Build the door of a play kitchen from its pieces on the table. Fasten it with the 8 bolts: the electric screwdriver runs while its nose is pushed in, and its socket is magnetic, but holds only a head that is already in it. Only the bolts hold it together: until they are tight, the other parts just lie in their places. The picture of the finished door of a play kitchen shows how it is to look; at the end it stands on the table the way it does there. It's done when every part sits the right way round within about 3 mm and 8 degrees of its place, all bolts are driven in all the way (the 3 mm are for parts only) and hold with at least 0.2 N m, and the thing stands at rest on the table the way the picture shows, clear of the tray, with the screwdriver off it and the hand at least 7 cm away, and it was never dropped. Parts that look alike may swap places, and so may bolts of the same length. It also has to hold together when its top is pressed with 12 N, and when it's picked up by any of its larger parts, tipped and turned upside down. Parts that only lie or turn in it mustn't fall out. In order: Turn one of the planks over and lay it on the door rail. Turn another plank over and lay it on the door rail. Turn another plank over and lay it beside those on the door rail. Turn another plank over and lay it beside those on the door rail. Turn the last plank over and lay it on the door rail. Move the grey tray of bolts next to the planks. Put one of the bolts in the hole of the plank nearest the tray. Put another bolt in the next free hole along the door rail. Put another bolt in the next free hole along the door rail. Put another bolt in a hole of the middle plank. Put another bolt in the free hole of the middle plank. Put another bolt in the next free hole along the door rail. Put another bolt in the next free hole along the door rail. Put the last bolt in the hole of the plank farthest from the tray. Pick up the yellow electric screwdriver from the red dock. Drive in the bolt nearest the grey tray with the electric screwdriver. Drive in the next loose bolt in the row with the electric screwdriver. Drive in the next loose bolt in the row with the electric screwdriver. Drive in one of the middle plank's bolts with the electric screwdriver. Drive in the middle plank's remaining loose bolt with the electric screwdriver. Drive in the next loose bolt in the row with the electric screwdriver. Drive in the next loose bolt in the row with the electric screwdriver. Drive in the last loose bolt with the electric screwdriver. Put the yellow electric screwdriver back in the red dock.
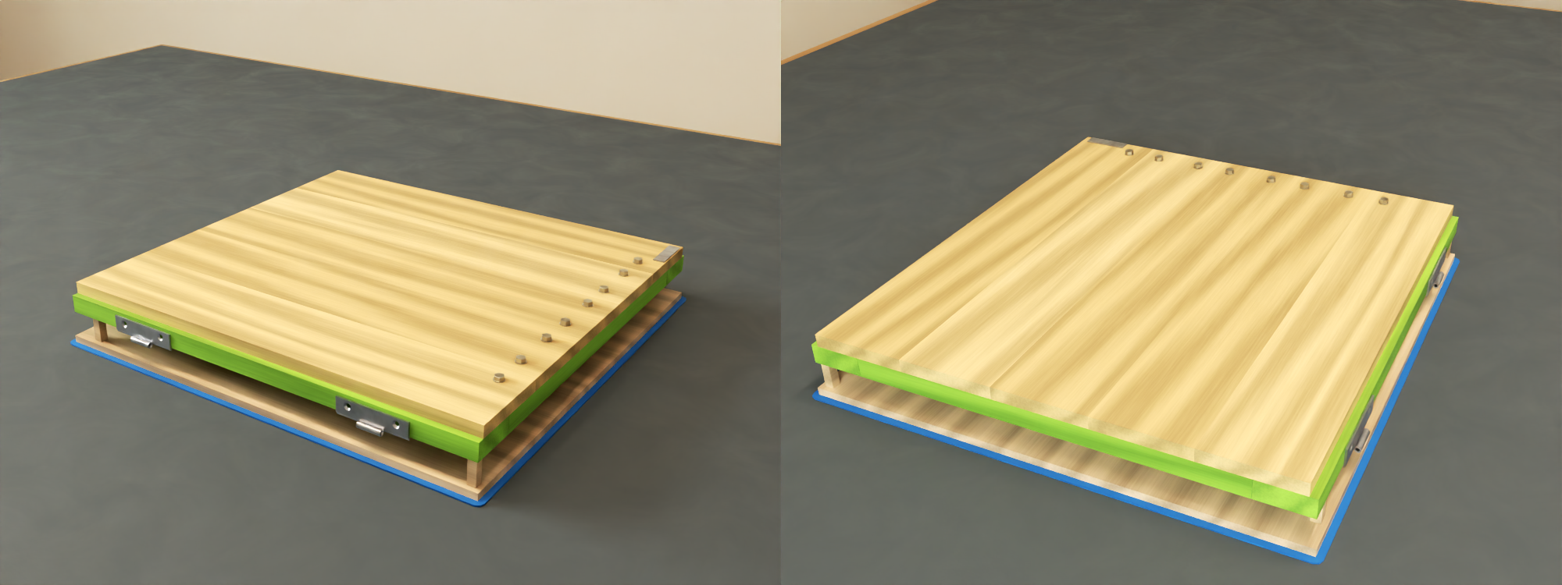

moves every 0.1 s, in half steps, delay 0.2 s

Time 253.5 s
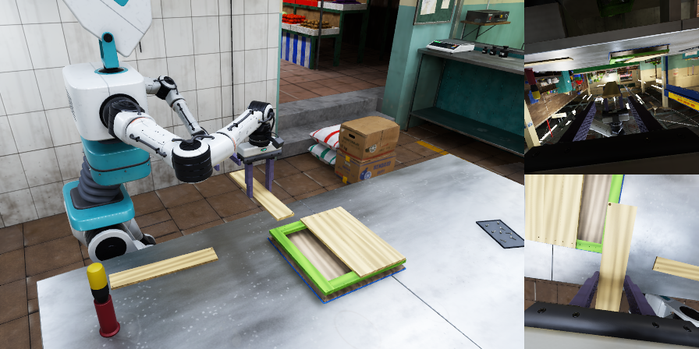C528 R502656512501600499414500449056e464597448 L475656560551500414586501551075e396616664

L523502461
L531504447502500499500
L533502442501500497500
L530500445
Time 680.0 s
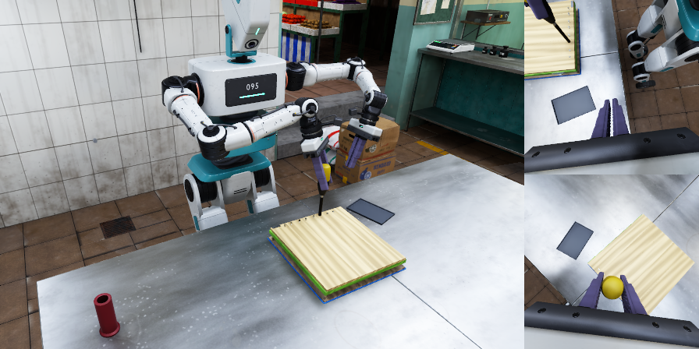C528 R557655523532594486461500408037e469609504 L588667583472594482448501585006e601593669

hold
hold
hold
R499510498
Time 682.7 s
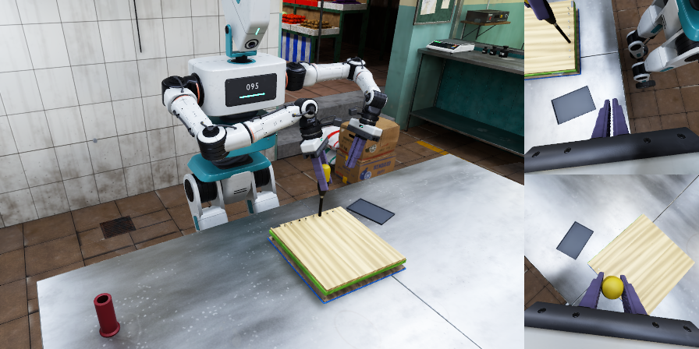C528 R557655523532594486461500408037e469609504 L588667583472594482448500585006e601593669

R492464497
R483470494
R476484488
R475494486
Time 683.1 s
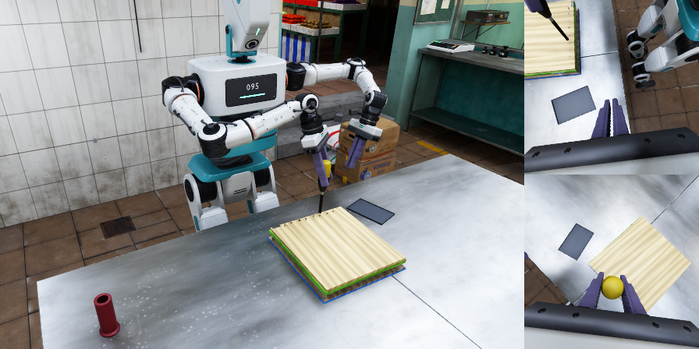C528 R556650523532594486461500408037e468607503 L588667583472594482448500585006e601593669

R481500490
hold
hold
R501498502
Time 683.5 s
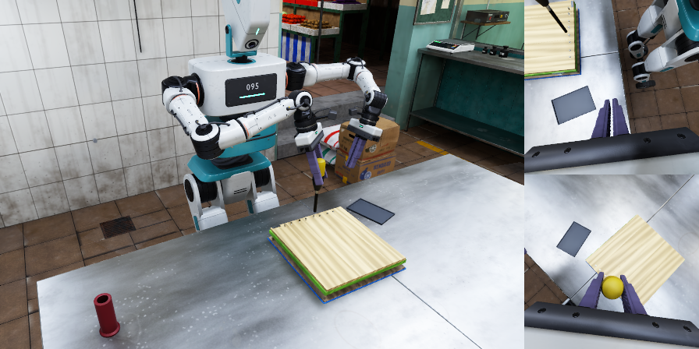C528 R551649520532594486461500408037e465607501 L588667583472594482448500585006e601593669

hold
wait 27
R500500500
R498506501
R498512501
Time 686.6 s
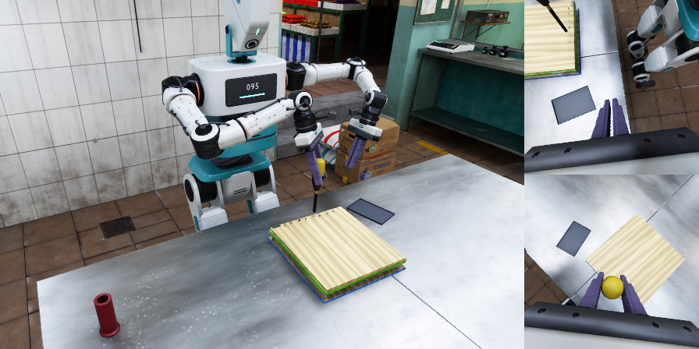C528 R552649521532594486461500408037e465607501 L588667583472594482448500585006e601593669

R499514498
R499510498
R499506498
R499504498
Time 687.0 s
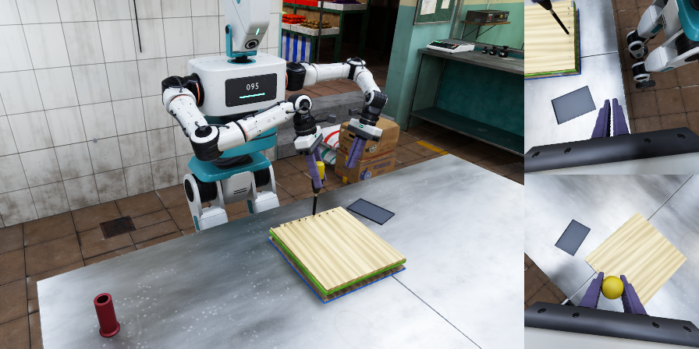C528 R551652520532594486461500408037e464609501 L588667583472594482448500585006e601593669

R500504500
R498506501
R498510501
R500512500
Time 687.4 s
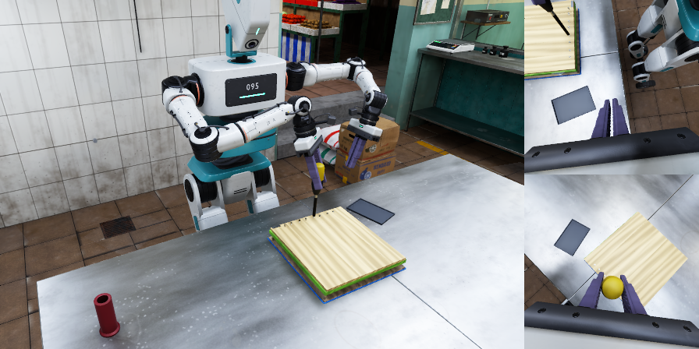C528 R551653520532594486461500408037e464609501 L588667583472594482448500585006e601593669

R500512500
R500512500
hold
R497512499
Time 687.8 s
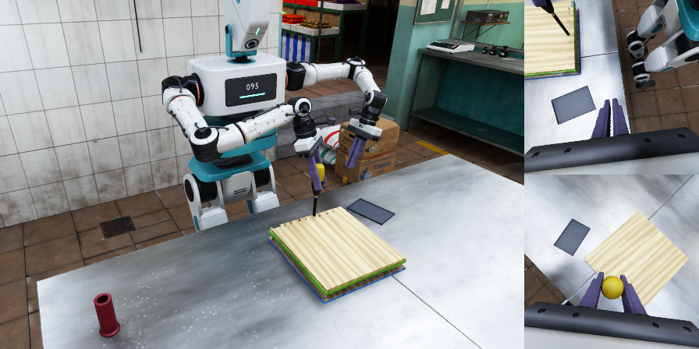C528 R552653520532594486461500408037e464610501 L588667583472594482448501585006e601593669

hold
hold
R500510500
hold
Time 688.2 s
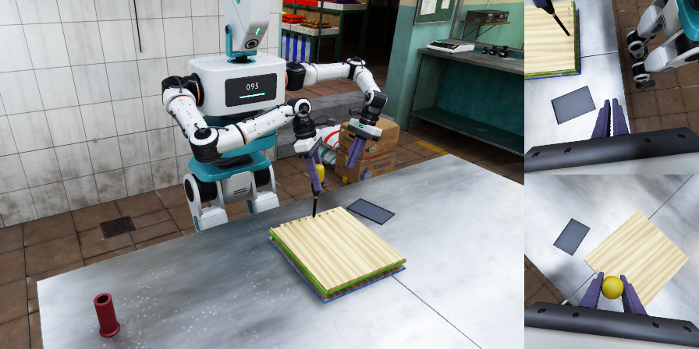C528 R551654520532594486461500408037e464610501 L588667583472594482448500585006e601593669

hold
hold
hold
R499510498
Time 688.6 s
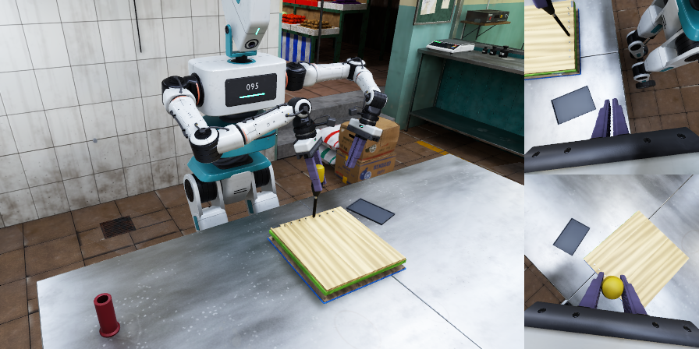C528 R552654520532594486461500408037e464610501 L588667583472594482448500585006e601593669

hold
hold
hold
R500510500
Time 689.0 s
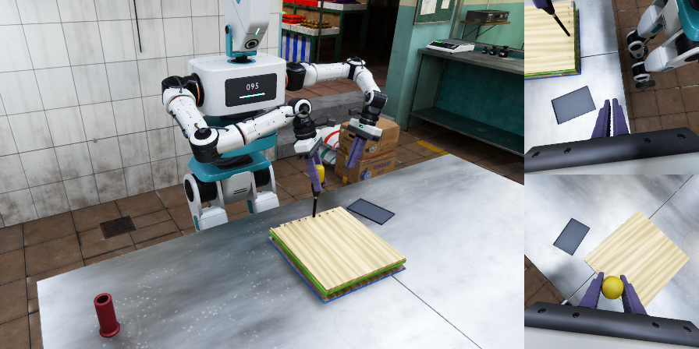C528 R552654520532594486461500408037e464610501 L588667583472594482448501585006e601593669

hold
hold
hold
hold
